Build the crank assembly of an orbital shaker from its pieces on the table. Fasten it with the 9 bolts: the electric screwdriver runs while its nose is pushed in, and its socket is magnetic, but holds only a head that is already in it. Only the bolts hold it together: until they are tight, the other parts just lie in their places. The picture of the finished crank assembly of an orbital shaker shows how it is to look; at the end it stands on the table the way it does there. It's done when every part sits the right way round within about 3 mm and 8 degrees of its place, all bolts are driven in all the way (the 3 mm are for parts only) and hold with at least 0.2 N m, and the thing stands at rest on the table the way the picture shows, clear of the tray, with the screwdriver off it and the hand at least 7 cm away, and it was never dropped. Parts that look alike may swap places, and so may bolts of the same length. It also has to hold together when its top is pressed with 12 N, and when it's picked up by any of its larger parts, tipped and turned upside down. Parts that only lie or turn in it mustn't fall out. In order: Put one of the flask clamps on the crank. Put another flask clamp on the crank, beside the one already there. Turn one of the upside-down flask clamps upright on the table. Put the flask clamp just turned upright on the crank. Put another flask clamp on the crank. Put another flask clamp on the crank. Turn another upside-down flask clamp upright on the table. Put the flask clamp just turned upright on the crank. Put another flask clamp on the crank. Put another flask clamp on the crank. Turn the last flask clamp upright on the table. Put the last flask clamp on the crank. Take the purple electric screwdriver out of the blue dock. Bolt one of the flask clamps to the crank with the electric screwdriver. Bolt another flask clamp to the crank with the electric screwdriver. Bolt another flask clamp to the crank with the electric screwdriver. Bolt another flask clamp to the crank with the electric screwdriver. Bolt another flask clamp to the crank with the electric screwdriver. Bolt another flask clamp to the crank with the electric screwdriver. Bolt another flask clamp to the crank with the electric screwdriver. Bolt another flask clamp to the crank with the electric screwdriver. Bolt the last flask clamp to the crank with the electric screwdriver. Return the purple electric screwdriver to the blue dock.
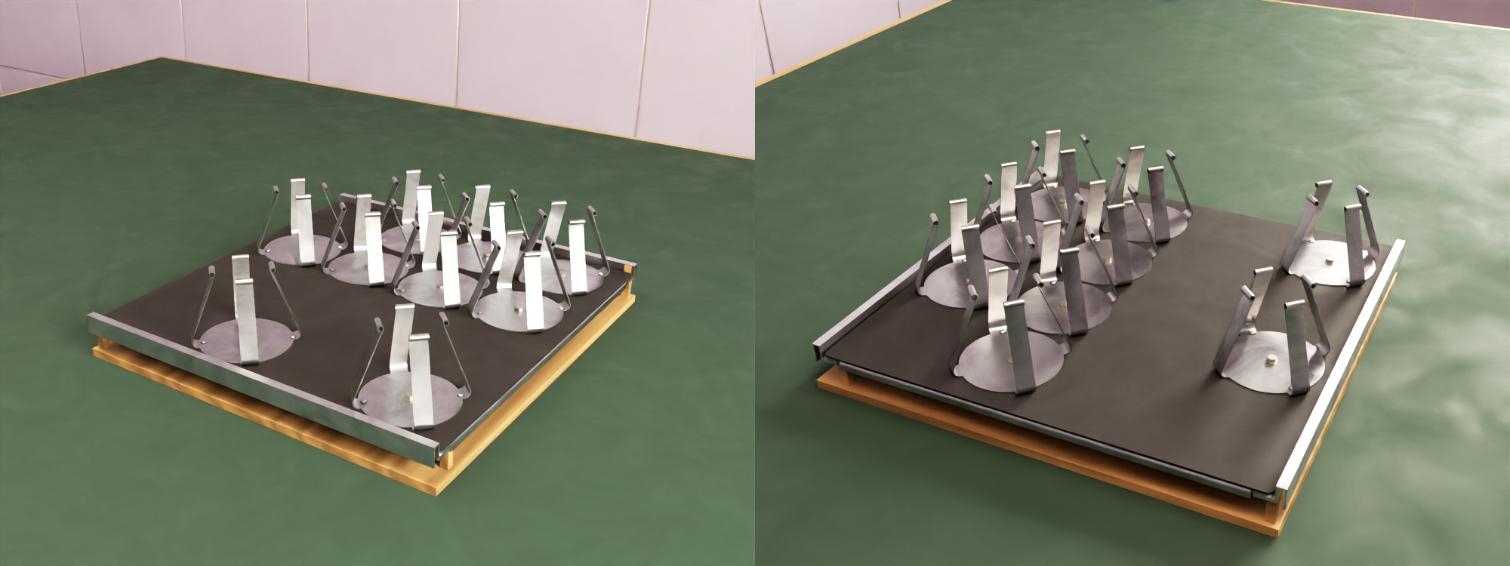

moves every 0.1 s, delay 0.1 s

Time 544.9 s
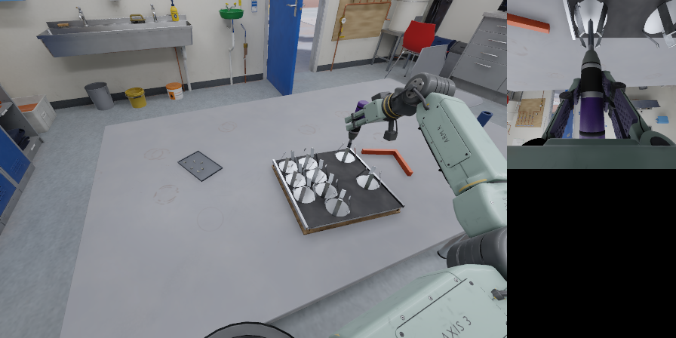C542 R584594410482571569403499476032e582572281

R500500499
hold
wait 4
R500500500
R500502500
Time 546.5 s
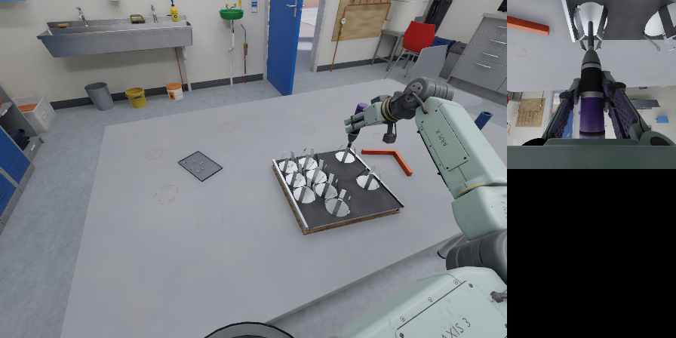C542 R584595410482570569403498476032e582573281

R500505502
hold
hold
R499505501
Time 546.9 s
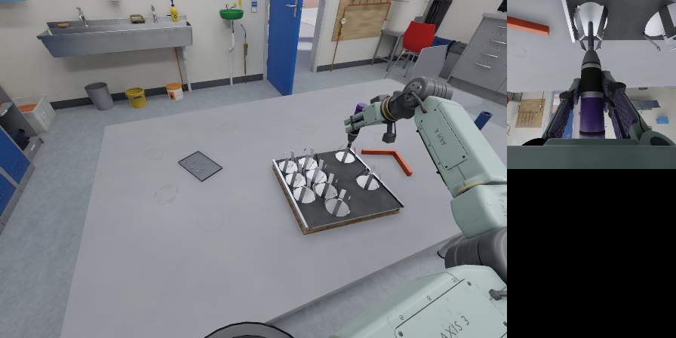C542 R584595410482571568403498476032e582573281

R499505500
R500505500
hold
R500505500
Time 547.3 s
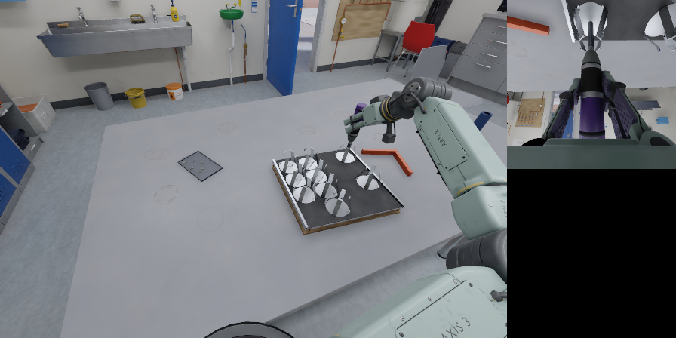C542 R584595410482570569403499476032e582573281

R500505500
R501506501
hold
hold
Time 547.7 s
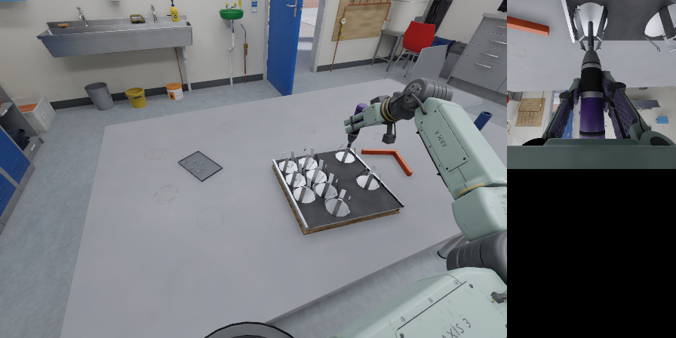C542 R584596410482570569403499476032e582574281

R500505502
hold
R499506502
hold
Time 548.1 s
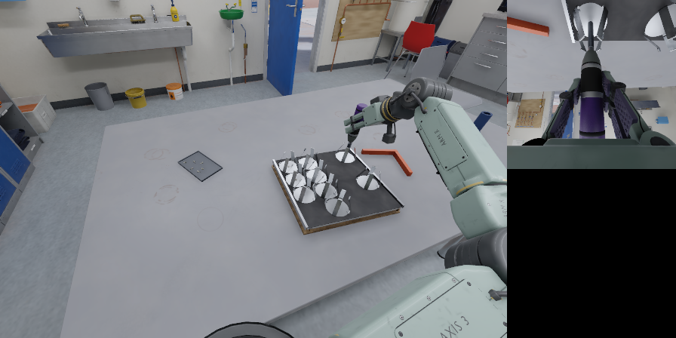C542 R584596410482571568403498476032e582573281

R499505501
R500505500
hold
hold
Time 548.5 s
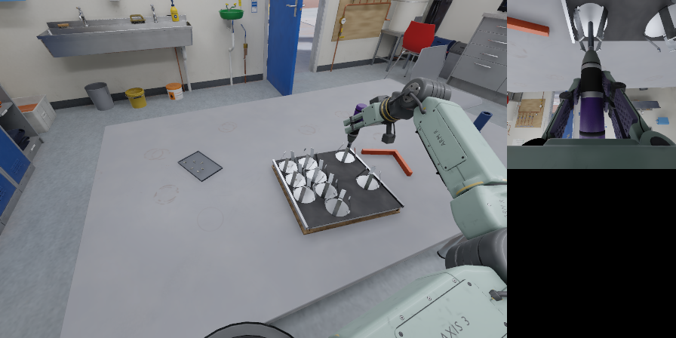C542 R584596410482571568403499476032e582573281

R500506501
hold
hold
hold
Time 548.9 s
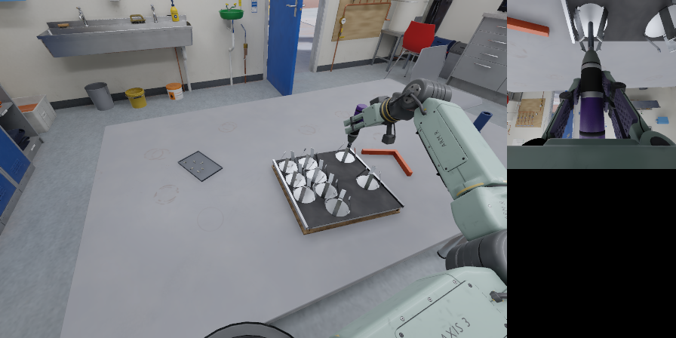C542 R584596410482570569403499476032e582574281

R500505502
hold
hold
hold
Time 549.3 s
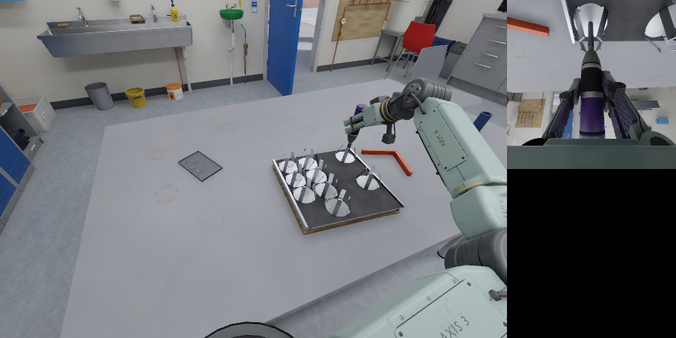C542 R584596410482571568403499476032e582573281

hold
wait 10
R500504501
R499500501
R499494500
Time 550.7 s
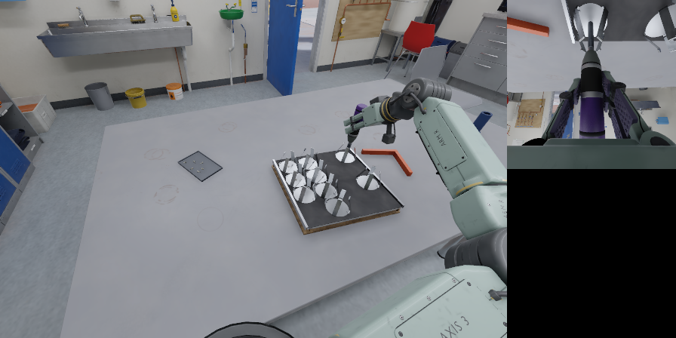C542 R584596410482571568403499476032e582573281

R500487500
R500482499
R500483498
R501492499
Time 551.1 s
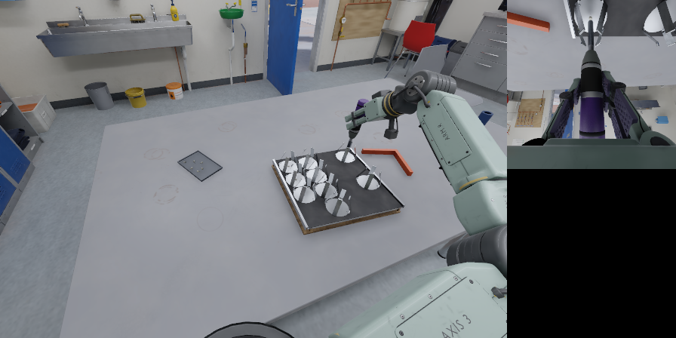C542 R584591410482571568403499476032e581571281

hold
R500498500
hold
hold
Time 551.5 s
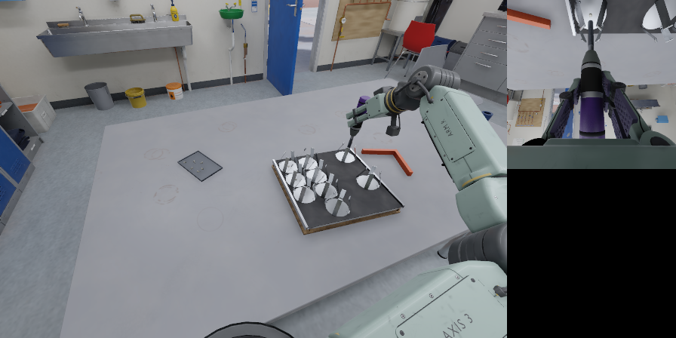C542 R584590410482571568403499476032e581570281

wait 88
R500495499
R500489499
R499476499
R497464498500499500500
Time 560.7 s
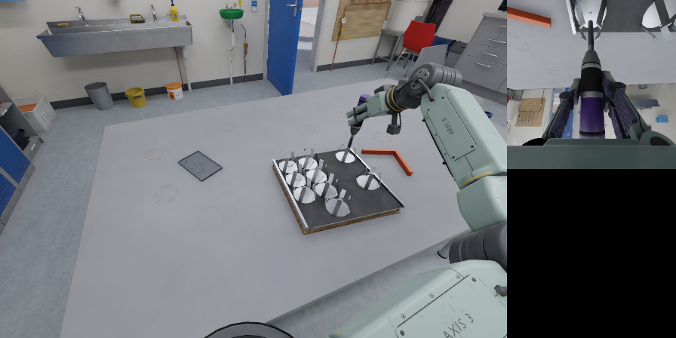C542 R584588409482571569403499476032e581569281

R484464499500495500500
R465477500500489500500
R451489502500485500500
R449496502500484500500
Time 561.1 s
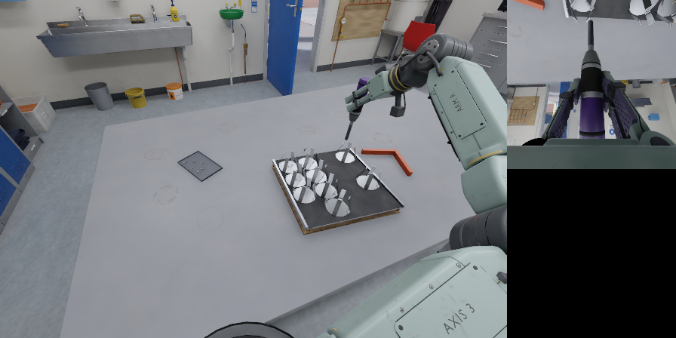C542 R576575409477571567405499468032e579563284

R447497501500483501500
R447498500500483501500e494507515
R444498499500483500500
R445499498500484500500
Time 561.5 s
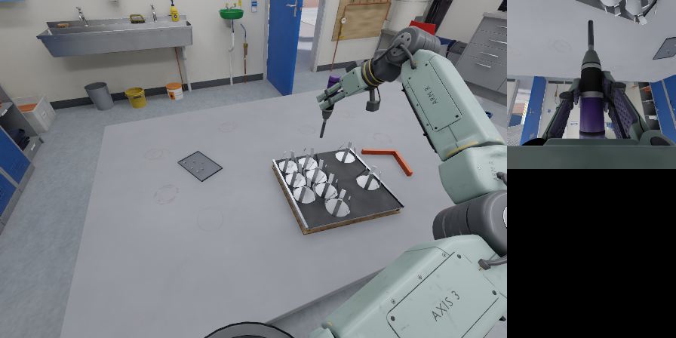C542 R554574410461571559416498446032e576565290

R444501498500484500500
R444501499500483500500
R444502499500483500500
R446504499500483501500
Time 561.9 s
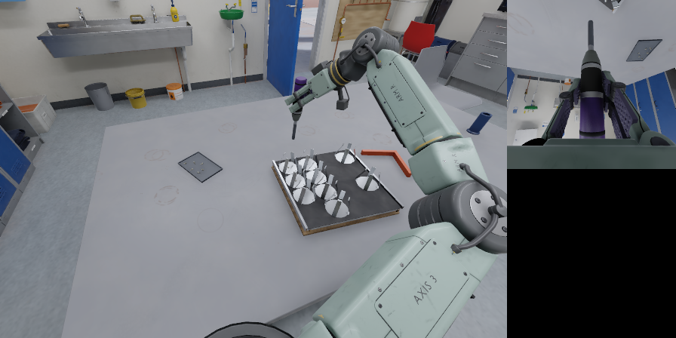C542 R530575409448571548431499428032e572566297

R447508499500483501500
R448510499500484500500
R448512498500484500500e479510523
R447512498500484500500
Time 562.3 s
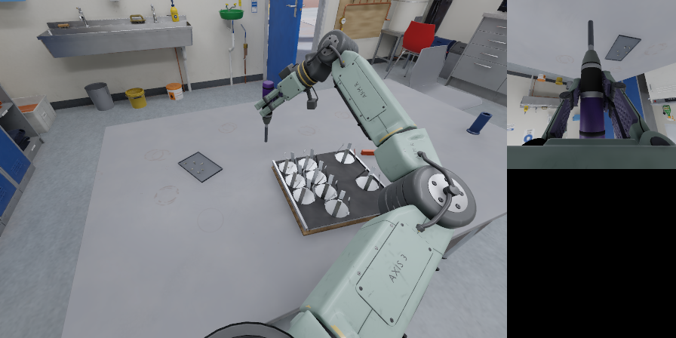C542 R507579409438571534451498413032e565569307

R448511499500484500500
R447510498500483500500
R449511499500484500500
R451512498501485500500
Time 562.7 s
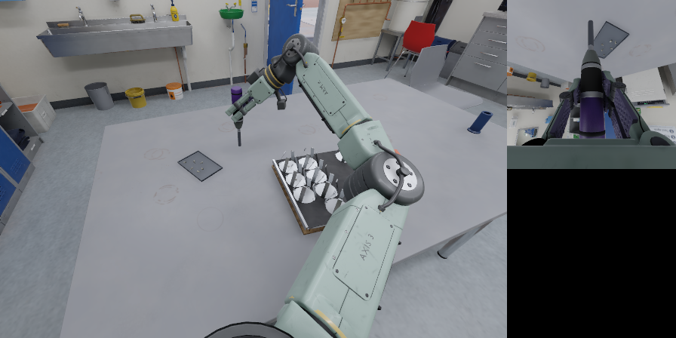C542 R484583409431571517474498403032e553571318

R449512498501484501500
R449512499500484500500
R448511499500484500500
R449511500500484500500
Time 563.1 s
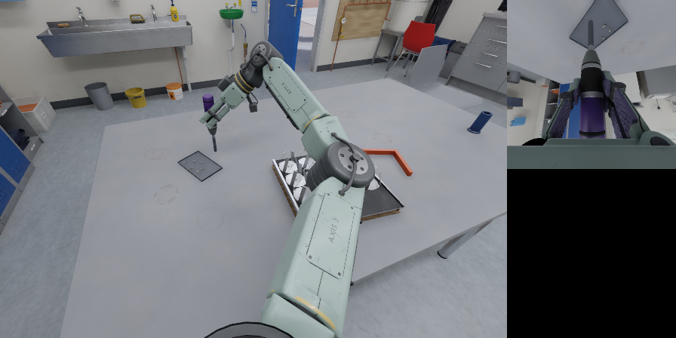C542 R462588408429570500498498400032e537572328

R451510499500485500500
R453510497501486500500
R463508498501489500500
R479506500500494500500
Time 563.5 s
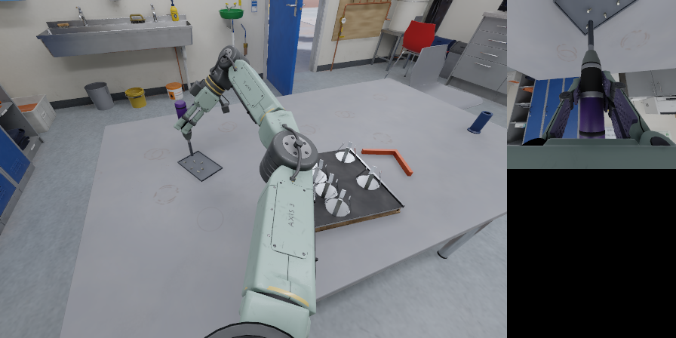C542 R441593408431570483521498402032e514571335

R490503501500497500500
hold
hold
hold
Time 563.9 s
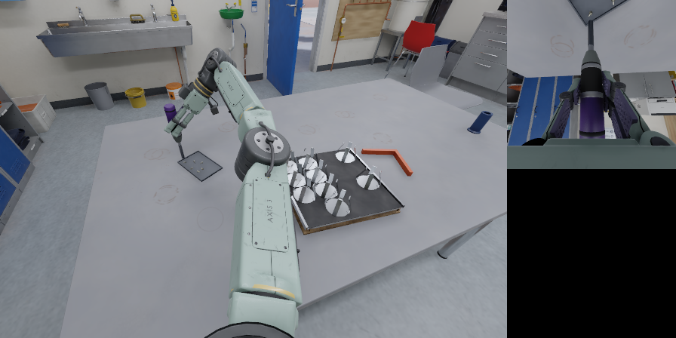C542 R435595408432570479528498404032e504570336

hold
hold
R500499499
hold
hold
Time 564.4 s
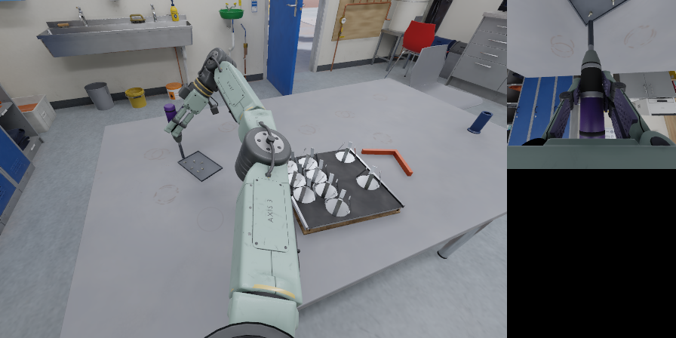C542 R435595408432570479527498404032e504570336

hold
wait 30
R500501500
R501504500
R502507500500501500500
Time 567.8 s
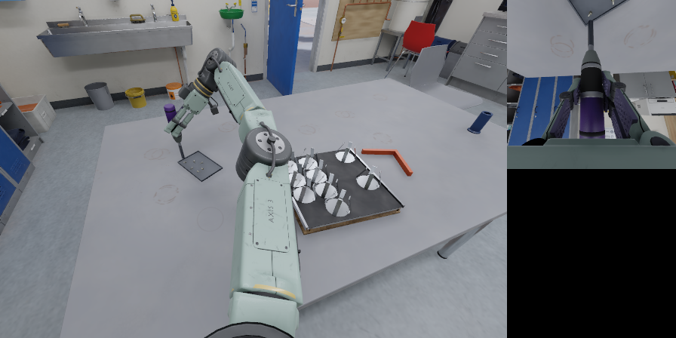C542 R435596408432570479527498404032e504571336

R502509500
R502508500500501500500
R501505500
R501504500
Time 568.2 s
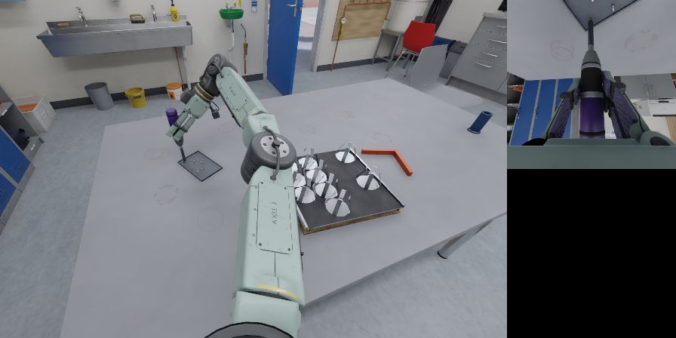C542 R435599408432570480526498403032e507573336

R501503500
R500503500
R500503500
R500503501500501500500
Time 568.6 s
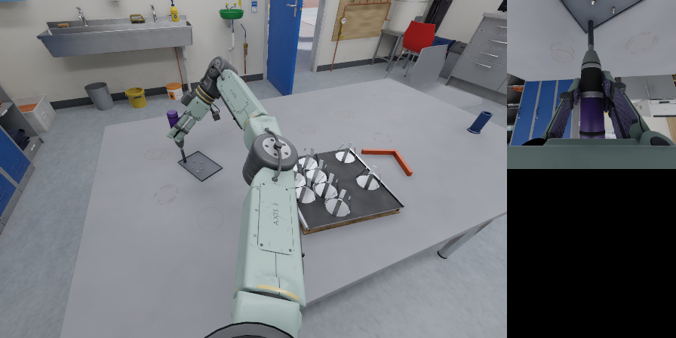C542 R435601408432570480526498403032e508574337

R500504501500504500500
R500503501500509500500
R501503501500514500500
R501503501500517500500
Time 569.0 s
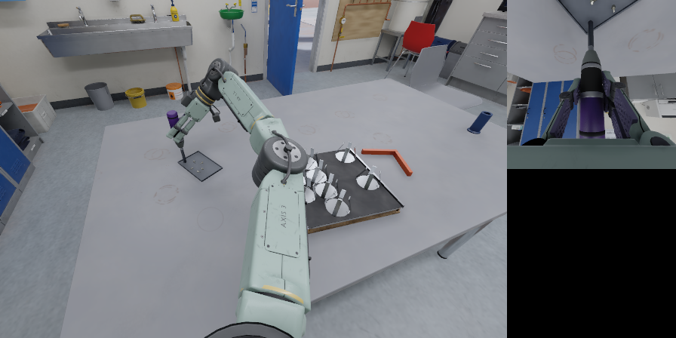C542 R435601408430570487517498401032e513575336

R501503500500518500500
R501503501499518500500e528507492
R501503501499518500500
R500503501499516500500
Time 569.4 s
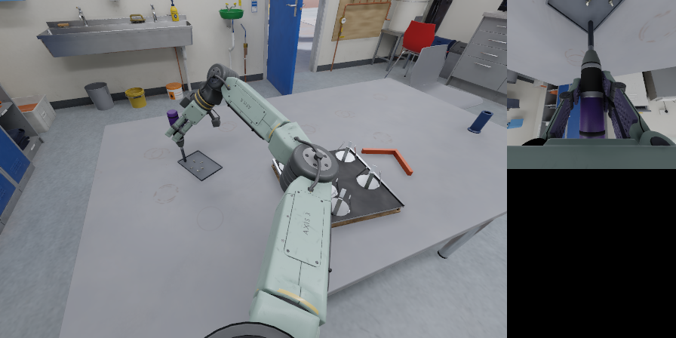C542 R435600409429570506491499400032e527577333

R499502501499514499500
R499501500499510499500
R500496500
R499493499500499499500
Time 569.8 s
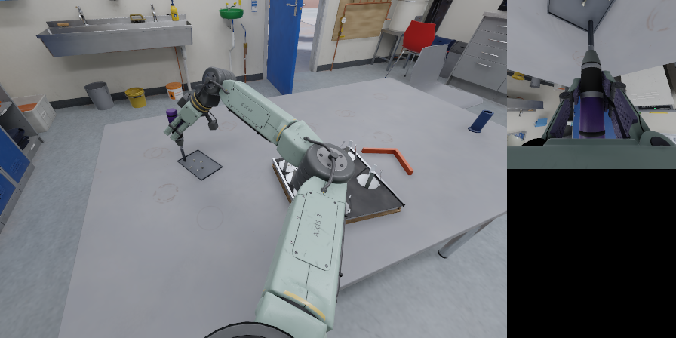C542 R435599409431570518474499404032e534575330

R495492498501493496500
R492495497501488493500
R490498495502485491500
R490501495502484491500
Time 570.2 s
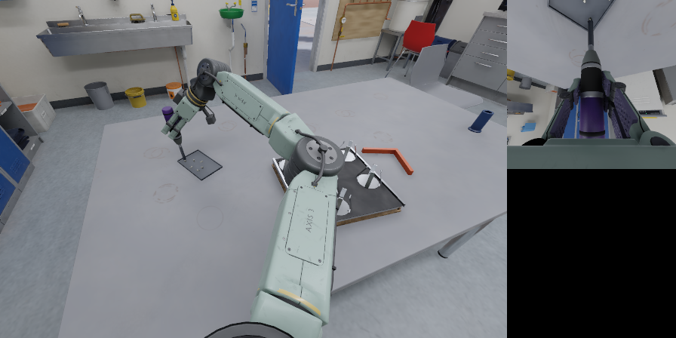C542 R433597408435575510486501401032e529572332

R491501495502484491500
R491501494502483490500
R491502493502484490500
R492502492503484491500
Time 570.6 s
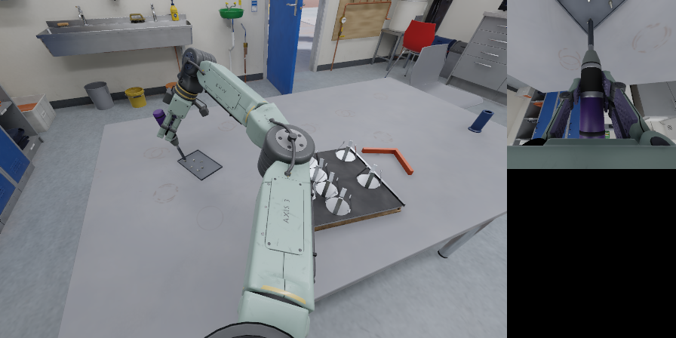C542 R429598405445584497511504401032e515568335

R494502489505483492500
R496503487507484493500
R499503485508484494500
R501503484508483495500
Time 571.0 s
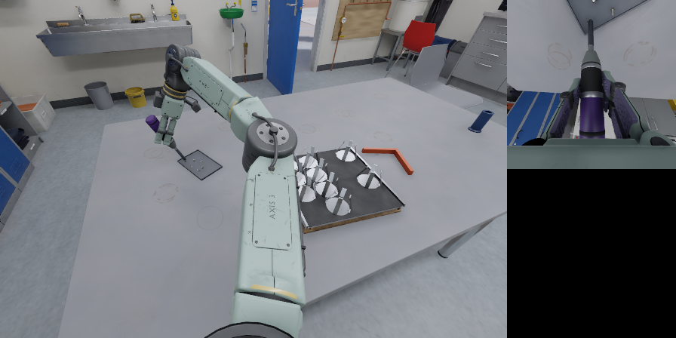C542 R427600401457590492535509407032e507565335

R501503484508483495500
R501503485507484495500
R503504484508483495500
R506505486508483496500
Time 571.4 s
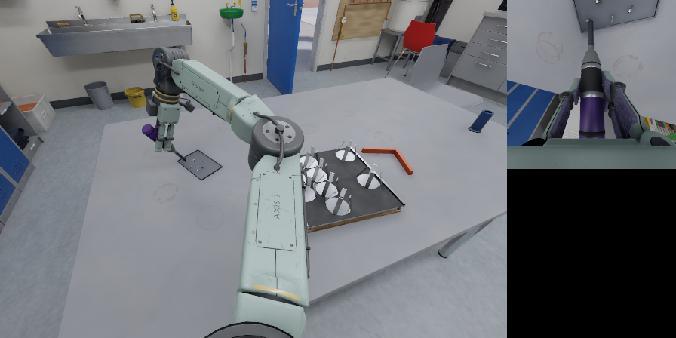C542 R427602394466594493558516420032e510564335

R508505486509483498500
R510505486509484500500
R514505487509484502500
R515505489509484503500
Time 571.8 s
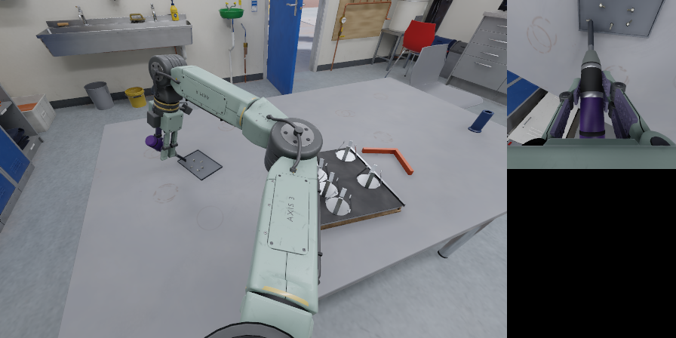C542 R431604388469595499576524440032e518564334

R515506489509483502500
R516506489509483502500
R515505492508484502500
R517506493508484503500
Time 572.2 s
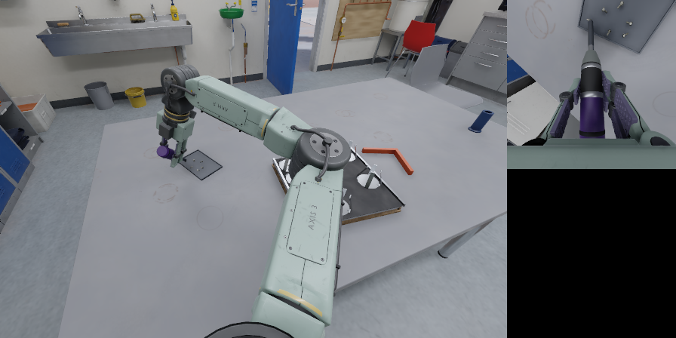C542 R437607383465594504587534464032e530567331

R519507495508483505500
R521507497507483507500
R521506501505483507500
R520507502505483507500
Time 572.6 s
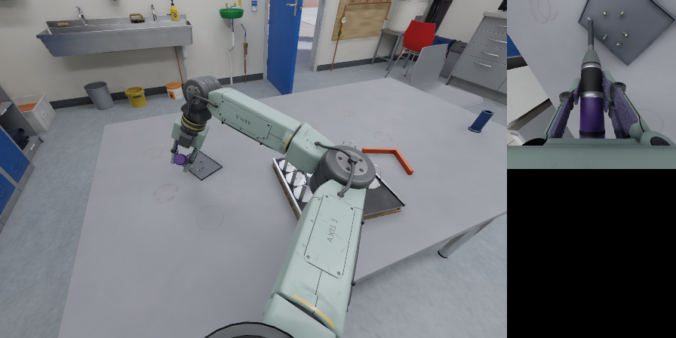C542 R445610382457590504590543491032e541574326

R521507504505483508500
R519507504505484508500
R519507506505484508500
R518508507505484507500
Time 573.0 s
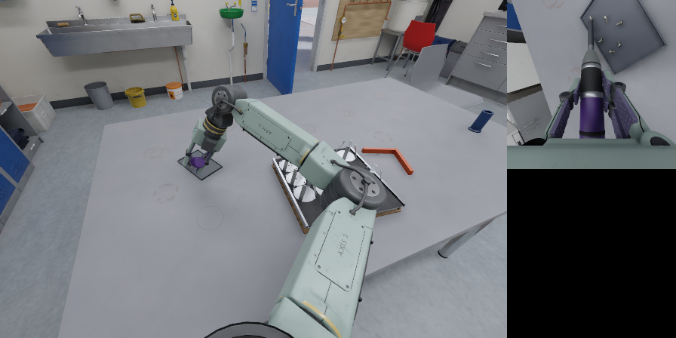C542 R454614383446584499583553516032e548584322

R515510506504487506500
R510512504504491504500
R505510503502495502500
R501506501
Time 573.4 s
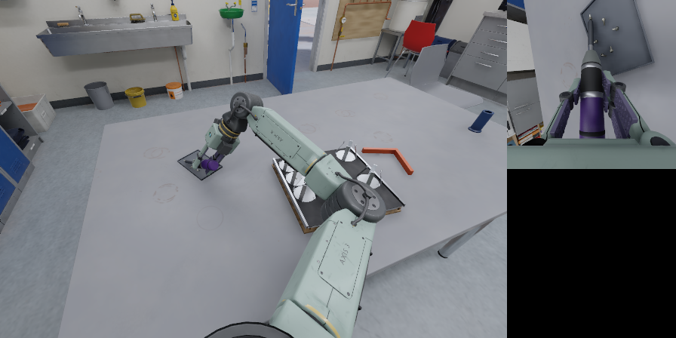C542 R459619386440580494574558533032e550591320

R500503500
R501503500499500499500
hold
hold
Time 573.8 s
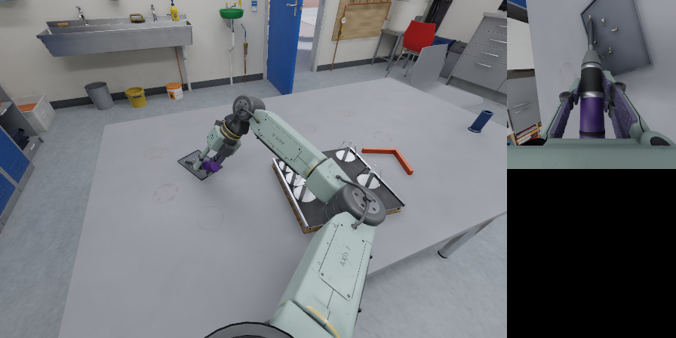C542 R459619386439579494573559535032e550593320

hold
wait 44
R497502499499502498500
R496502500
R496502501498501498500
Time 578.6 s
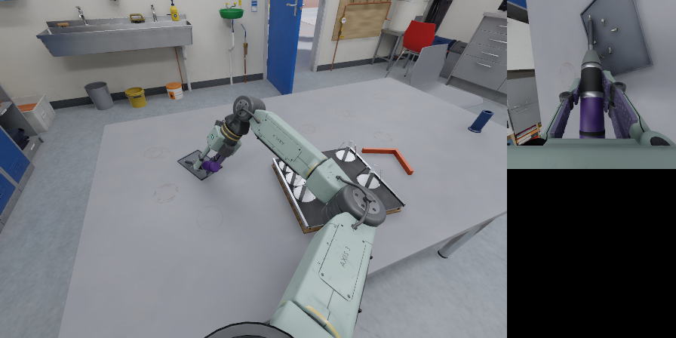C542 R459619386439579495573559534032e550593319

R498501502
R498502502
R498502502
R498502502
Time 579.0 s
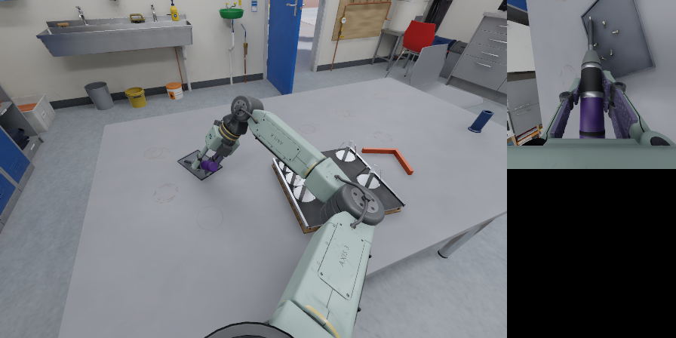C542 R458619387439579495573559534032e549593320

R498501502
R497501502
R496501503
R496502504
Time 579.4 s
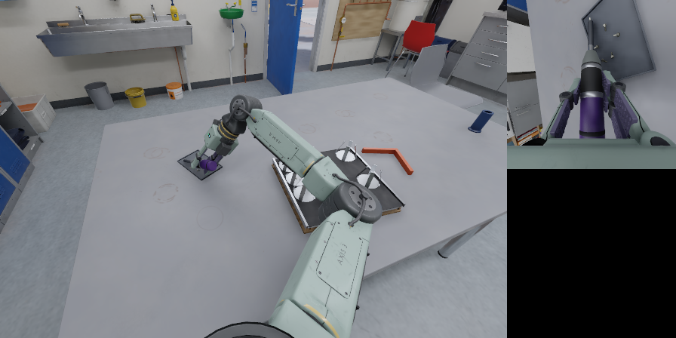C542 R457619387439579495574559533032e548593321

R496502504
R497502502
R498501501
R498501501
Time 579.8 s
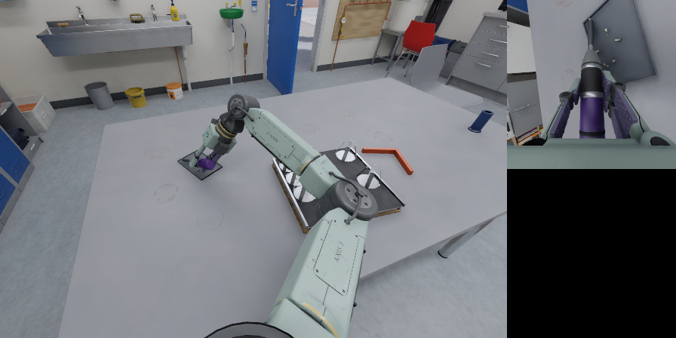C542 R456619389439579496573559533032e547593322

R498501502
R498501502
R498501502
R497501502
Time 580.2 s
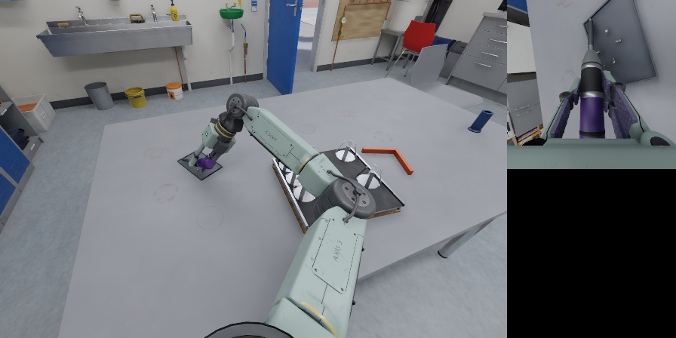C542 R455619389439579495574559533032e546592323

hold
R498501502
hold
hold
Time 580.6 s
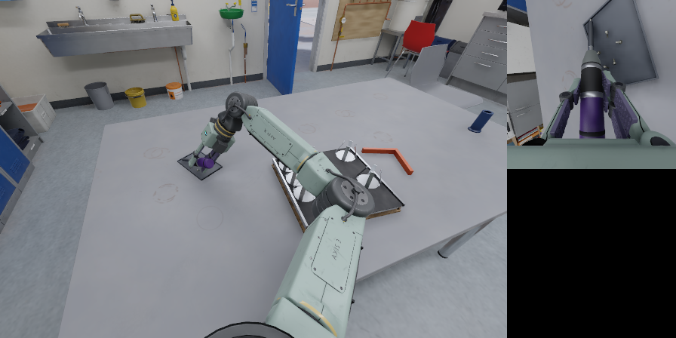C542 R455619390440580495574558533032e545591323

hold
hold
hold
hold
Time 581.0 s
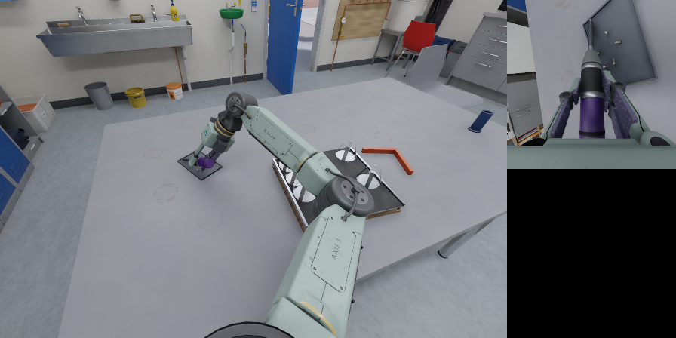C542 R455619390440580495574558533032e545591323

hold
hold
hold
hold
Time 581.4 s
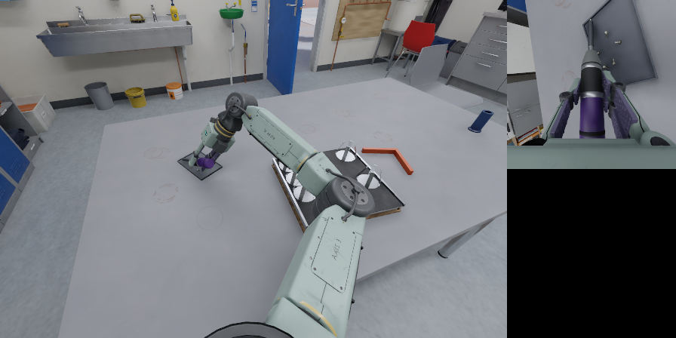C542 R455619390440580495574558533032e545591323

hold
hold
hold
hold
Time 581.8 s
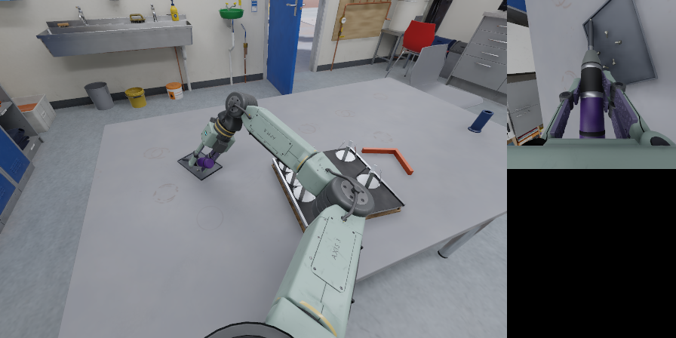C542 R455619390440580495574558533032e545591323

hold
hold
hold
hold
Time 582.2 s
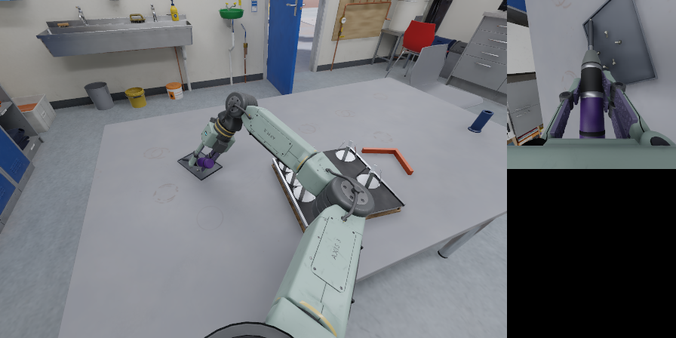C542 R455619390440580495574558533032e545591323

hold
hold
hold
hold
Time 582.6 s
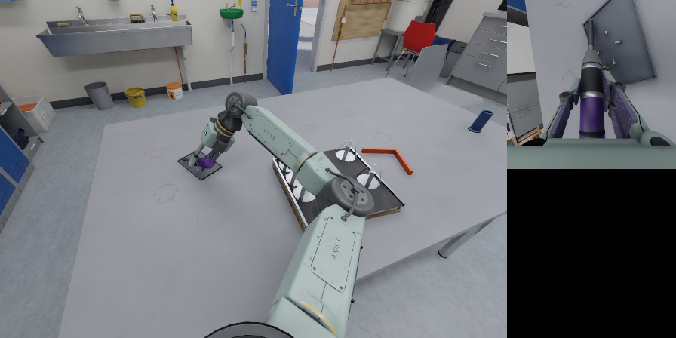C542 R455619390440580495574558533032e545591323

hold
hold
hold
hold
